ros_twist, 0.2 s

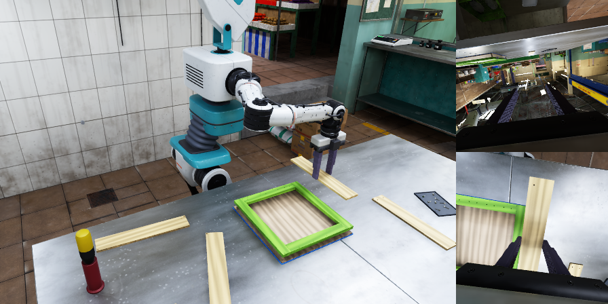R 203 -547 878, 0 1 -100, 100 -3 0, 56. L 390 -164 918, 0 -100 1, 100 0 0, 76. Base. Camera -679 -1300 1555, 46 75 -47, 86 -51 2

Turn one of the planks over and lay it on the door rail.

right_twist: {linear: {x: -0.150, y: -0.119, z: -0.036}, angular: {x: -0.02, y: 0.01, z: -0.03}}
right_gripper: {position: 0.046}
left_twist: {linear: {x: 0.000, y: 0.000, z: 0.000}, angular: {x: 0.00, y: 0.00, z: 0.00}}
left_gripper: {position: 0.076}
cmd_vel: {linear: {x: 0.000, y: 0.000}, angular: {z: 0.00}}
